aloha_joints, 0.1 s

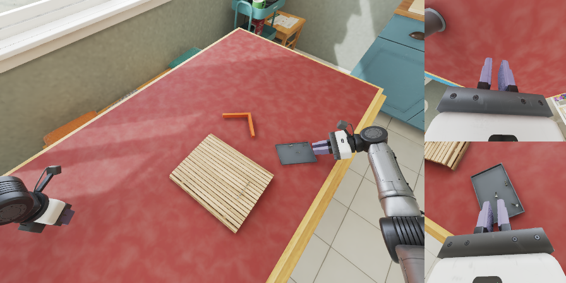R joints 42 39 -23 46 100 -91 83, 592 -414 53, 13 82 -55, 99 -15 0, 12. L joints 64 89 -83 129 77 -76 33, 330 420 129, 0 0 -100, -15 -99 0, 16. Torso joints 384. Base. Head 0 58. Camera 229 0 680, 54 0 -84, 0 -100 0
[1.117, 1.549, -1.447, 2.257, 1.347, -1.326, 0.581, 0.17, 0.734, 0.685, -0.393, 0.797, 1.747, -1.582, 1.453, 0.13, 0.384, 0.000, 0.000, 0.000, -0.004, 1.006]

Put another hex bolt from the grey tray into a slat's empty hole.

[1.117, 1.549, -1.447, 2.257, 1.347, -1.327, 0.581, 0.17, 0.751, 0.663, -0.377, 0.708, 1.772, -1.607, 1.388, 0.13, 0.384, 0.000, 0.000, 0.000, -0.007, 1.006]
